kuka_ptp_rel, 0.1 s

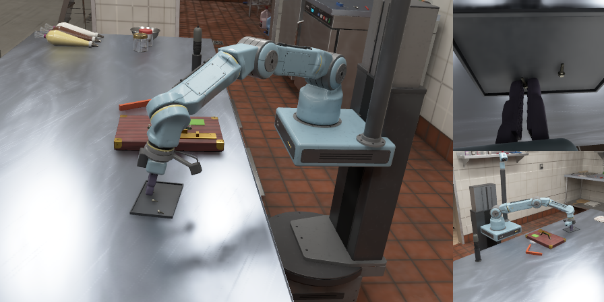R joints -43 71 2 40 -31 71 27, 615 495 17, 21 1 -98, -3 100 0, 6. Torso joints 432. Base. Camera 579 1471 586, -13 -89 -43, -99 11 7

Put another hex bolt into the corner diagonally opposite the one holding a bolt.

PTP_REL {A1 -0.01, A2 -0.39, A3 -0.01, A4 0.34, A5 0.00, A6 0.05, A7 -0.02}
GRIP(0.0)
